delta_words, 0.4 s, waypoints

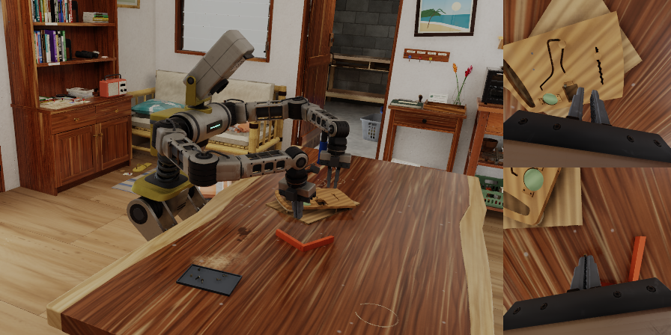R 190 604 1373, 15 97 20, 81 0 -59, 2. L 337 578 1603, -2 100 -7, 97 0 -24, 14. Base. Camera 669, 2 31 95, 100 -6 0

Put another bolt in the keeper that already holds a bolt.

R right 81 down 3 away 121 tipaway 22 ccw 12 tipright 13 close 2 L up 2 tipaway 0
